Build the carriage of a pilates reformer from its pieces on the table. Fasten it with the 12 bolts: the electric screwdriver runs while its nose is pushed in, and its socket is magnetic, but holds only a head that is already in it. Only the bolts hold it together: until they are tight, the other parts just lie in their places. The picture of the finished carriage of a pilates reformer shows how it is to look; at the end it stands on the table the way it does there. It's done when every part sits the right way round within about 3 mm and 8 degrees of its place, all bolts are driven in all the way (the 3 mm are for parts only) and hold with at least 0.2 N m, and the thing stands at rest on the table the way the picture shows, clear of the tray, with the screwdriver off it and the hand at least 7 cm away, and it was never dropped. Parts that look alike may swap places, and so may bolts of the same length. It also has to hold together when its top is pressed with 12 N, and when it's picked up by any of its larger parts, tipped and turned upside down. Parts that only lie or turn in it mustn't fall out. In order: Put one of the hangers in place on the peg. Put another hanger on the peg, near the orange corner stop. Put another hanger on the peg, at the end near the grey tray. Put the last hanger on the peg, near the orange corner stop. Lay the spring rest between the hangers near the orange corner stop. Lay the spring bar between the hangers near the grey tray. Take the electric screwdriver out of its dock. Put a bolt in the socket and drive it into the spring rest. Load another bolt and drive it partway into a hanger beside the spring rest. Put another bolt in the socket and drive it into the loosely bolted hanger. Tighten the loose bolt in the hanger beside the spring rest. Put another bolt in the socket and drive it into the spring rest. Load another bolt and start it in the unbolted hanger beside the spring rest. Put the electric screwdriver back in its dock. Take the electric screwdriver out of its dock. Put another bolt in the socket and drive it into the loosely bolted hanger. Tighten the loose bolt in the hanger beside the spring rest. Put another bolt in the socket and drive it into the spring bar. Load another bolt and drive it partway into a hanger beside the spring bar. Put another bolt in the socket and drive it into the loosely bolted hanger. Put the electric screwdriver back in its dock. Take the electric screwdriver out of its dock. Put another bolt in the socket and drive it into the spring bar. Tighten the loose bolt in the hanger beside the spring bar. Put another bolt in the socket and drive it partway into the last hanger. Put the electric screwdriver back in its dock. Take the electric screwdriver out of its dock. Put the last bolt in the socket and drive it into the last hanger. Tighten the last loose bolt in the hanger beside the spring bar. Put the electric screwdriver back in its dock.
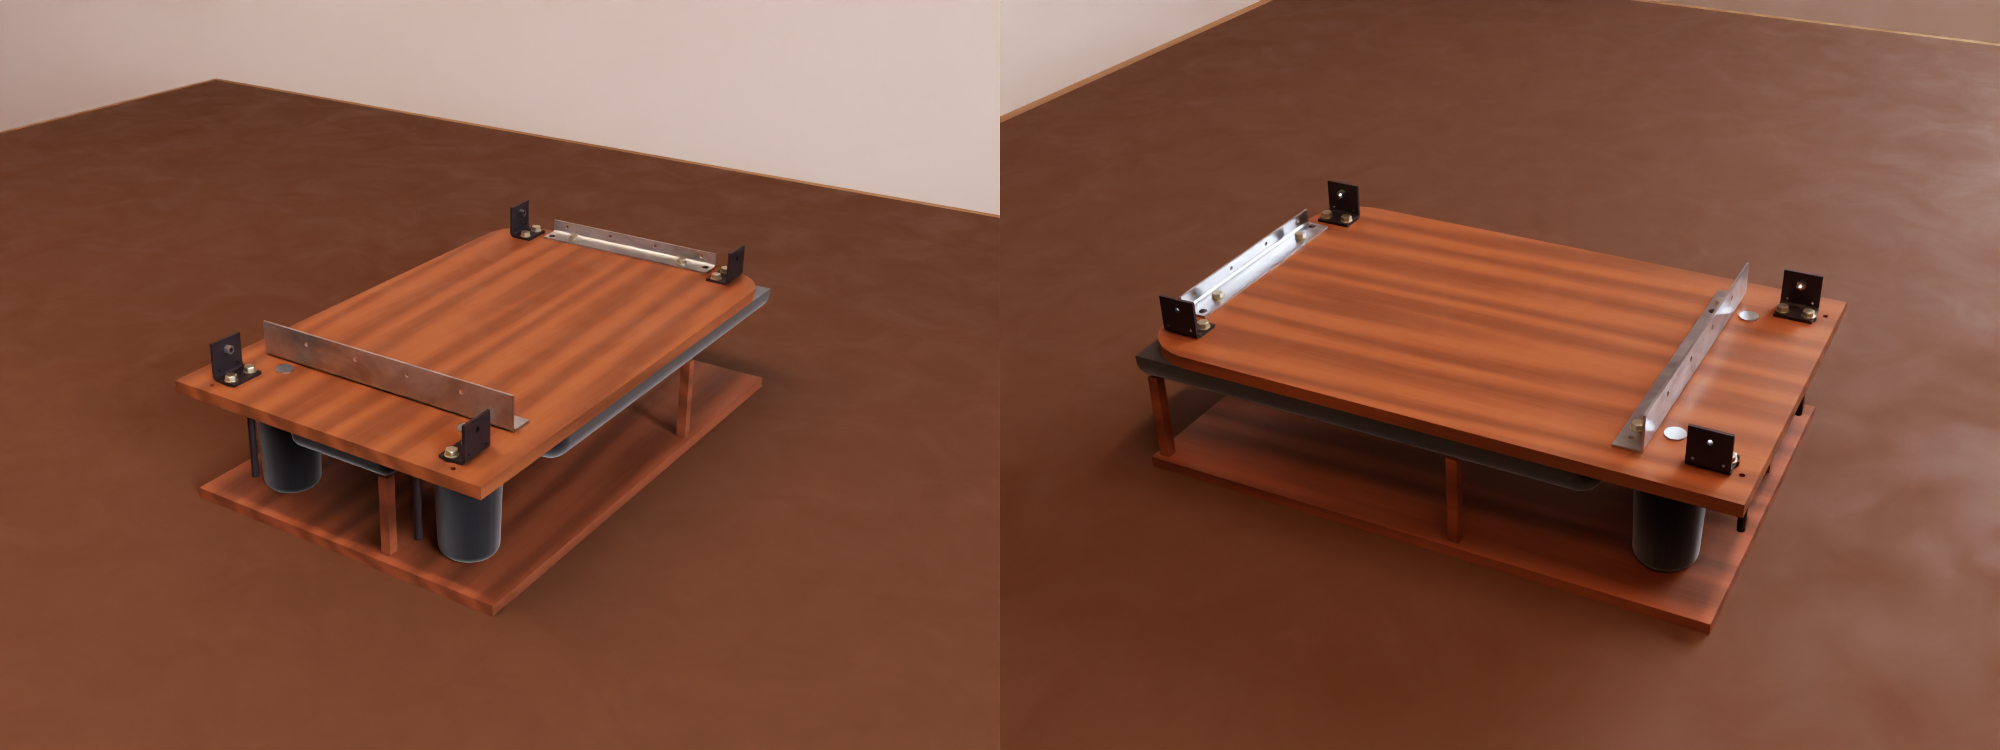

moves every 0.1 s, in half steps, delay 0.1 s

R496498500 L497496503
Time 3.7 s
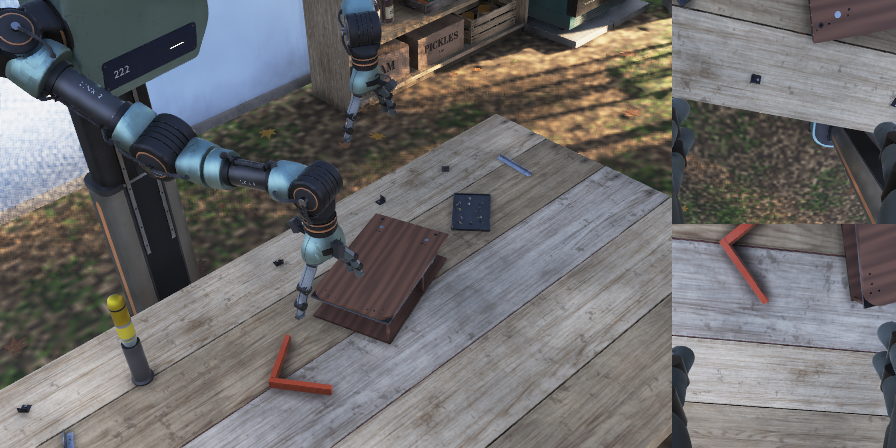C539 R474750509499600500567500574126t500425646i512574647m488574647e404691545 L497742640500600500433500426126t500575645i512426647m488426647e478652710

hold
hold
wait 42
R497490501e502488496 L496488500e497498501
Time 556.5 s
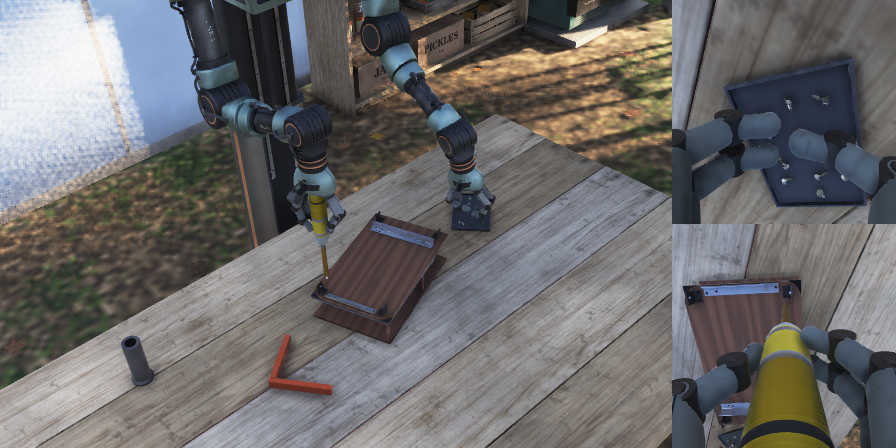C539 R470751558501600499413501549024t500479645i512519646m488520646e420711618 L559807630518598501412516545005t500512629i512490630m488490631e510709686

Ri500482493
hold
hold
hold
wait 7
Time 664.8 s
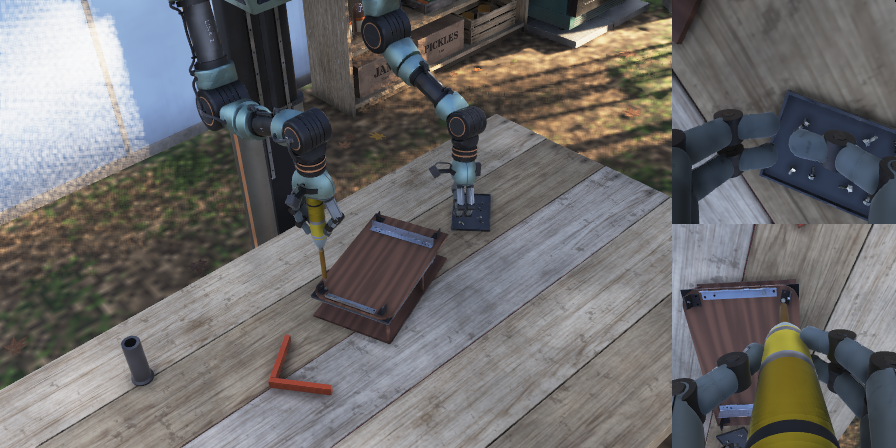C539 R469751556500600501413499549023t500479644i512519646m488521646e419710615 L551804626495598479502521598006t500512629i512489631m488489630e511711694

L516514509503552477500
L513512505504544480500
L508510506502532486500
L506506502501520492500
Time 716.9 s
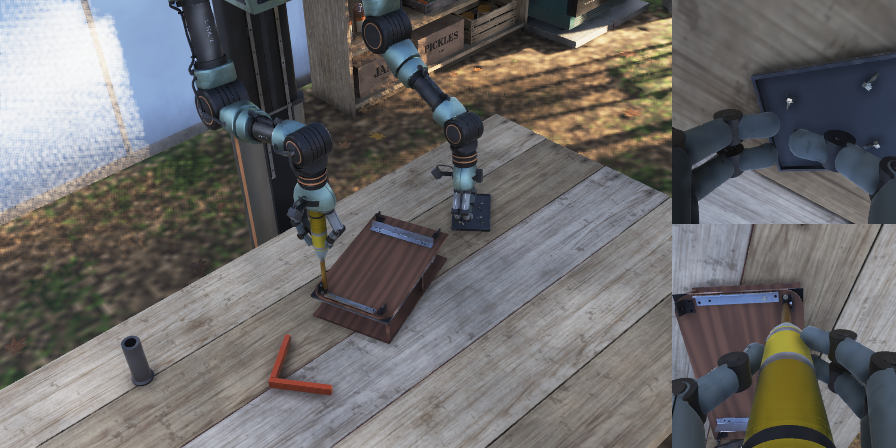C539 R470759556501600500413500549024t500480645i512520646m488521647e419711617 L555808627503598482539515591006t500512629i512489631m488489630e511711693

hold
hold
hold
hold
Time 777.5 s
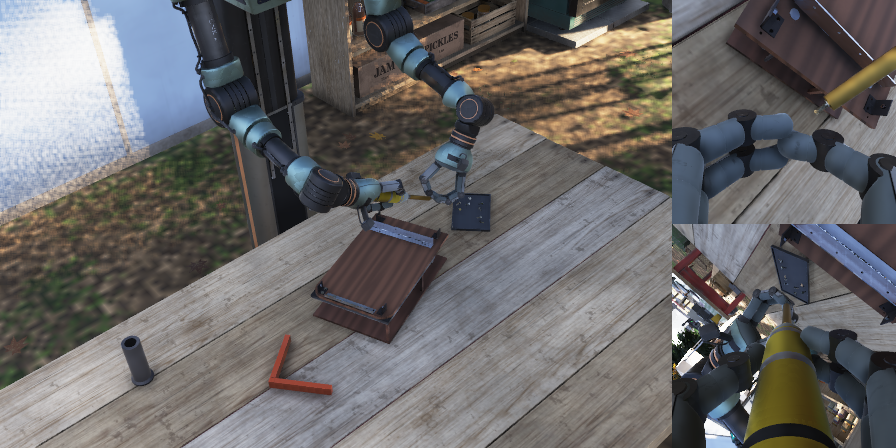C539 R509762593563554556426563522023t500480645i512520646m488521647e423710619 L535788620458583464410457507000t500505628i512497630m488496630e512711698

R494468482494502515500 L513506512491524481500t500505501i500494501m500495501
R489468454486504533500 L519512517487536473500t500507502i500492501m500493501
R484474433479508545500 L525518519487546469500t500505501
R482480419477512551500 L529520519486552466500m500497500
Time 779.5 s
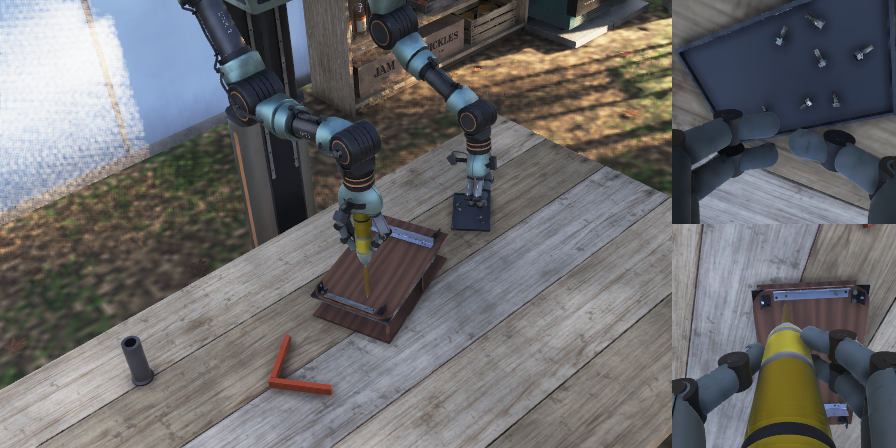C539 R493751541501600500413501550023t500480645i512519646m488521647e440700602 L567806638507598484559509580005t500512629i512489631m488489631e516711700

L510508508505526489500
L504504506502512494500
hold
hold
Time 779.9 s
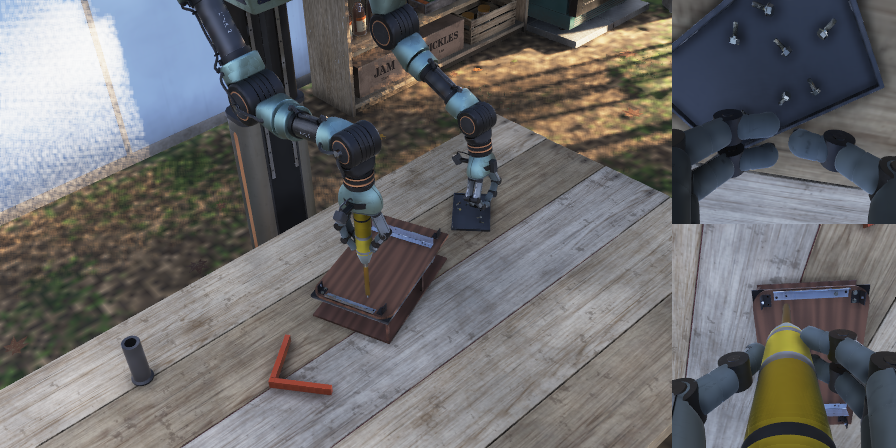C539 R493751541501600500413501549023t500480645i512519646m488521647e440700602 L568808639510598485569504573005t500512629i512489631m488489631e516711700

hold
hold
hold
hold
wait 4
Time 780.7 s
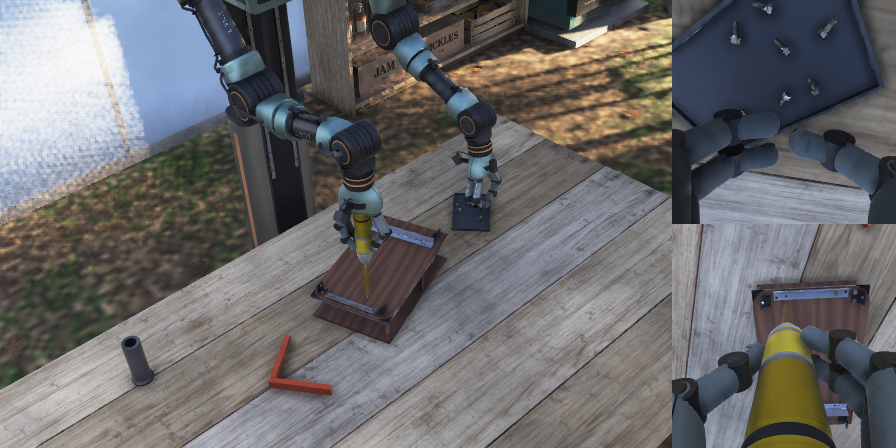C539 R493751541501600500413501550023t500480645i512519646m488521647e440700602 L568808639510598485568504573005t500512629i512489631m488489631e516711700

hold
hold
hold
hold
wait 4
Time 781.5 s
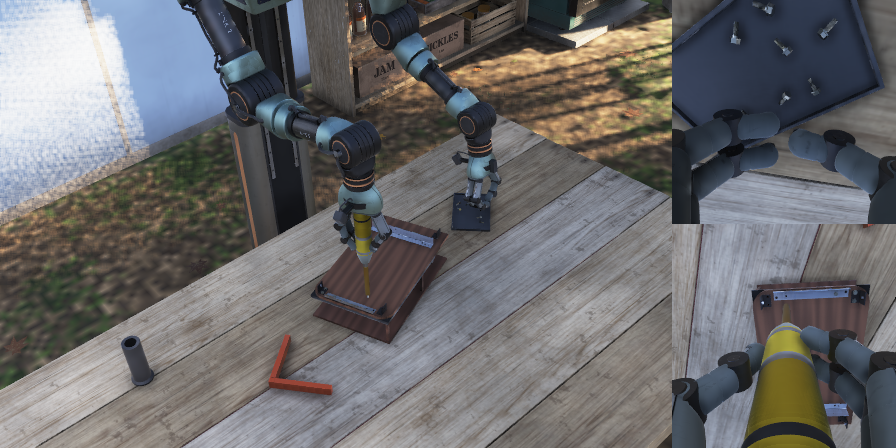C539 R493751541501600500413501550023t500480645i512519646m488521647e440700602 L568808639510598485568504573005t500512629i512489631m488489631e516711700

hold
hold
hold
hold
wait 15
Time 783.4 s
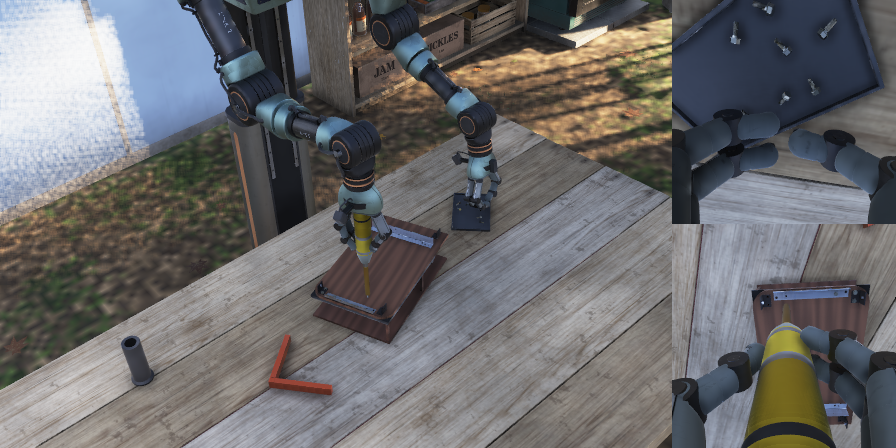C539 R493751541501600500413501550023t500480645i512519646m488521647e440700602 L568808639510598485568504573005t500512629i512489631m488489631e516711700

hold
hold
hold
hold
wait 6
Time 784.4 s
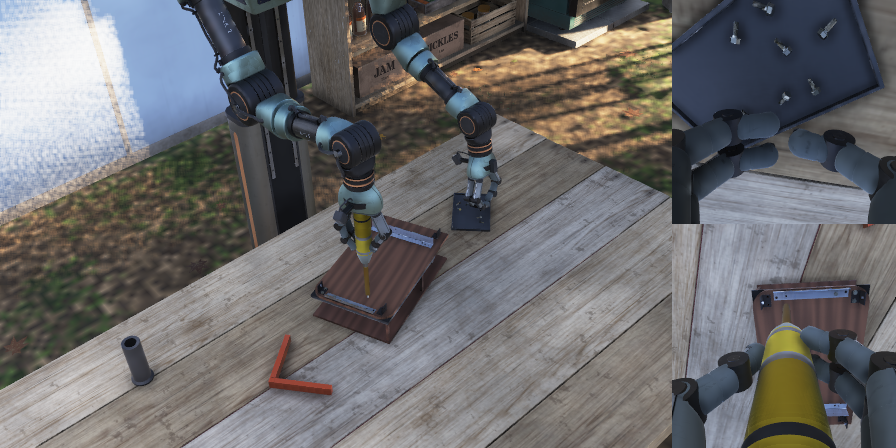C539 R493751541501600500413501550023t500480645i512519646m488521647e440700602 L568808639510598485568504573005t500512629i512489631m488489631e516711700

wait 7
R496498500
R493506495
R492514492
R494514493
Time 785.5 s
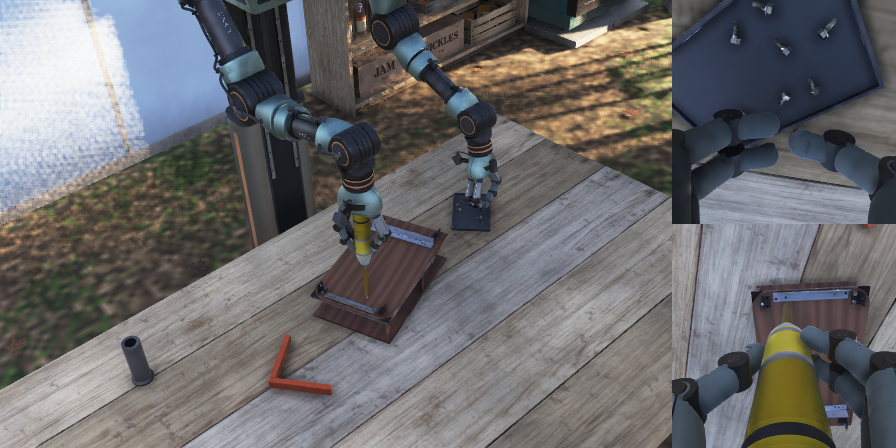C539 R492753540501600500413501549023t500480645i512519646m488521647e440700601 L568808639510598485568504573005t500512629i512489631m488489631e516711700

R495514496
R498512499
R498508504
R498502504
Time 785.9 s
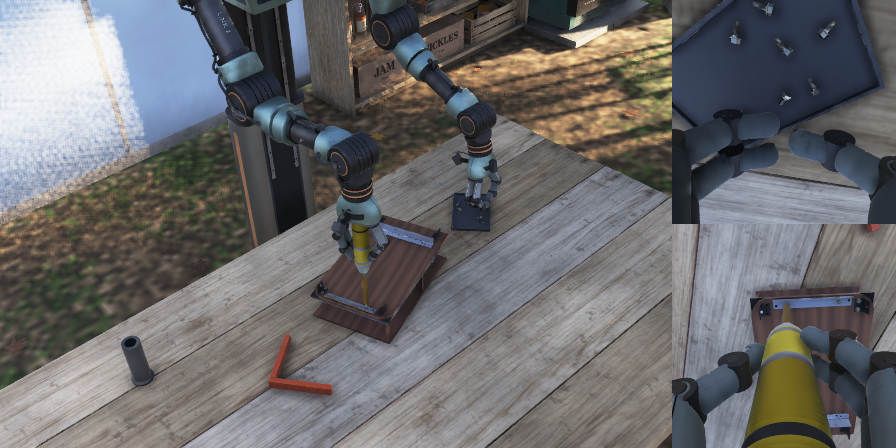C539 R492757539501600500413501550023t500480645i512519646m488521647e439699601 L568808639510598485568504573005t500512629i512489631m488489631e516711700

hold
hold
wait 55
R499496502
R499498502
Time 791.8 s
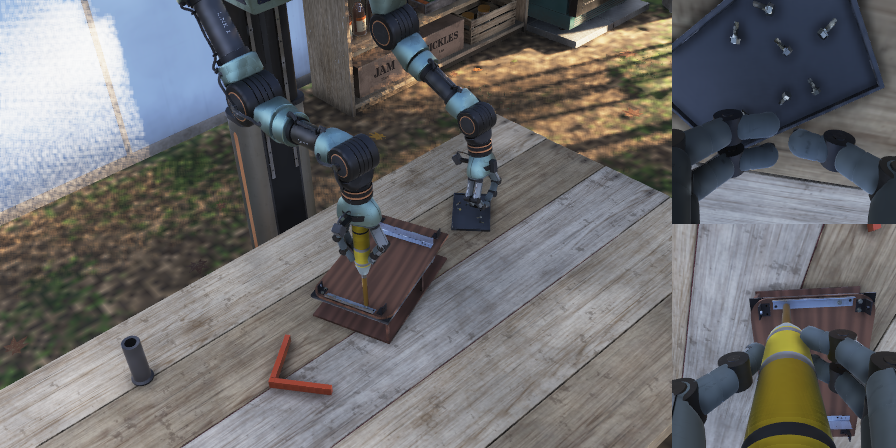C539 R492757539501600500413501550023t500480645i512519646m488521647e439699601 L568808639510598485568504573005t500512629i512489631m488489631e516711700

hold
R498498504
R498498504
R497498501
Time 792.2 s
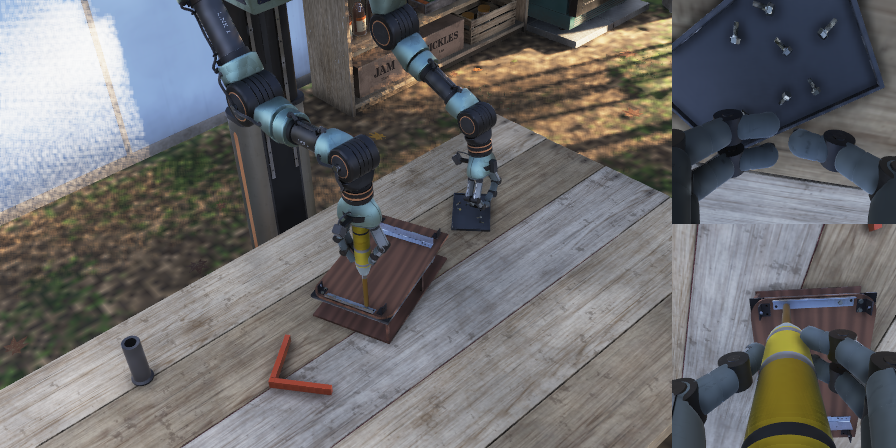C539 R492758539501600500413501550023t500480645i512519646m488521647e439700601 L568808639510598485568504573005t500512629i512489631m488489631e516711700

hold
hold
R498496504
hold
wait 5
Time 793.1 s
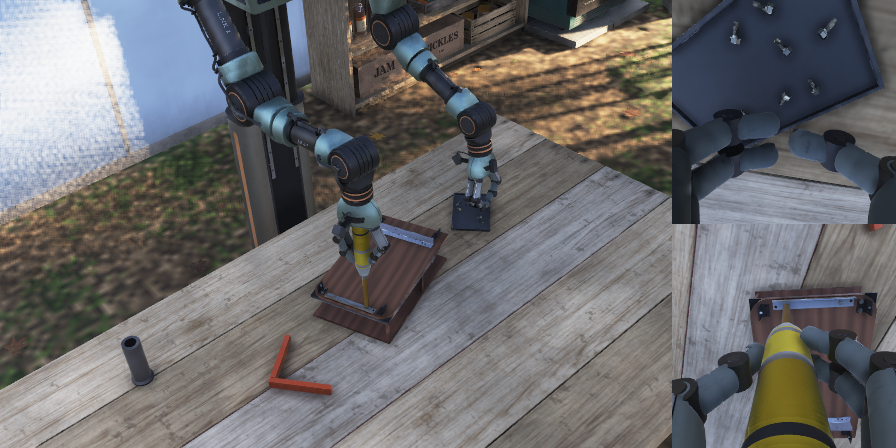C539 R492758539501600500413501550023t500480645i512519646m488521647e439700601 L568808639510598485568504573005t500512629i512489631m488489631e516711700

hold
hold
hold
hold
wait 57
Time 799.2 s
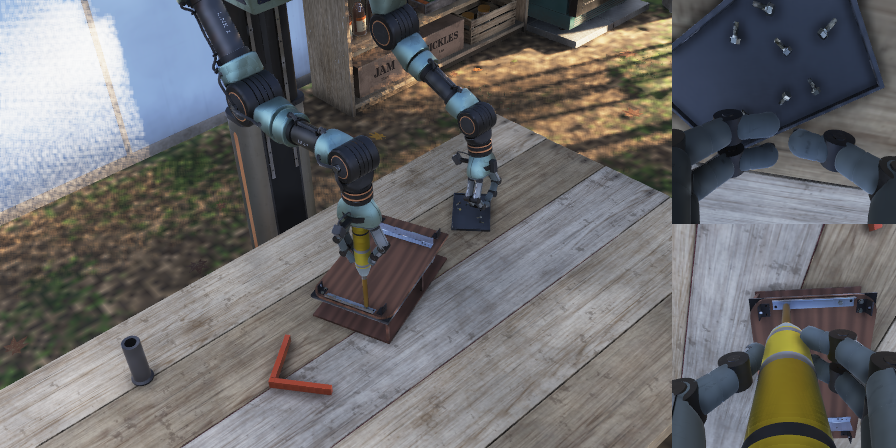C539 R492758539501600500413501550023t500480645i512519646m488521647e439700601 L568808639510598485568504573005t500512629i512489631m488489631e516711700

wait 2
R499498502
R499502502
R499502502
hold
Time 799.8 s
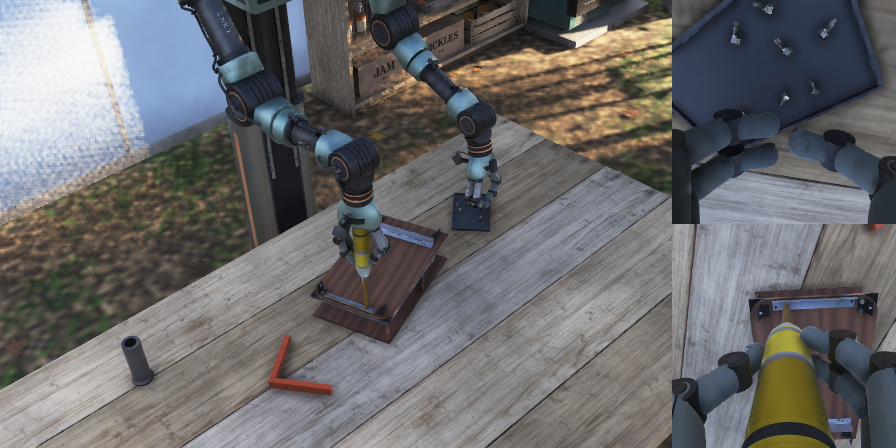C539 R492759539501600500413501550023t500480645i512519646m488521647e439699601 L568808639510598485568504573005t500512629i512489631m488489631e516711700

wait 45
R497498501
hold
R497500503
R499504502
R499508502
hold
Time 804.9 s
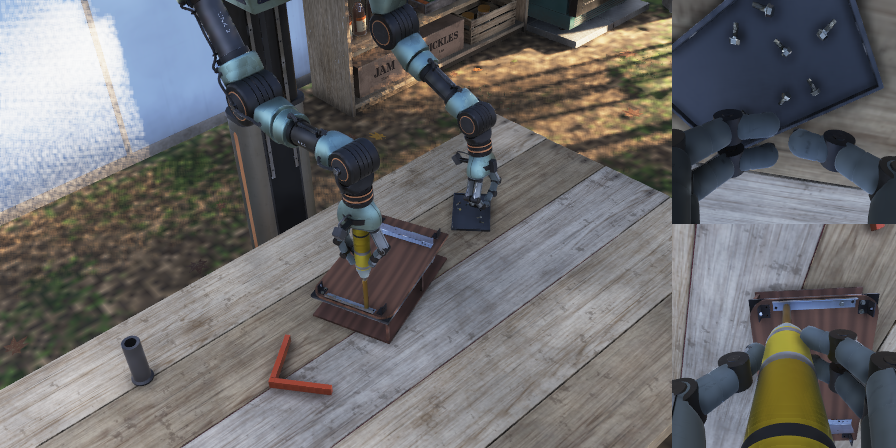C539 R492760539501600500413501550023t500480644i512519646m488521646e440699601 L568808639510598485568504573005t500512629i512489631m488489631e516711700

R497506503
hold
R497508503501500503500t500521491i500484494m500482494
Rt500509497i500493498m500492498
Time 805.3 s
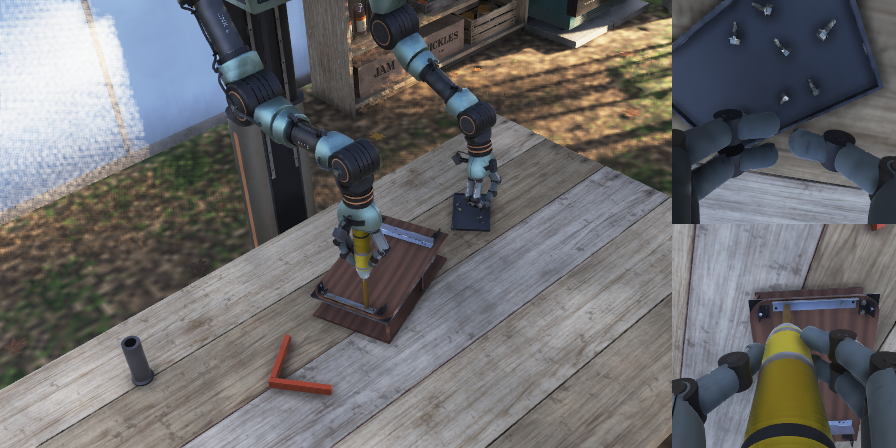C539 R492760539501600500413501549023t500480645i512519646m488521646e440699600 L568808639510598485568504573005t500512629i512489631m488489631e516711700

R497510503t500499500i500501500m500501500
R497512503500500500500t500501500i500500501m500501500
R497514503t500501500i500499500m500499500
R496514505i500499500
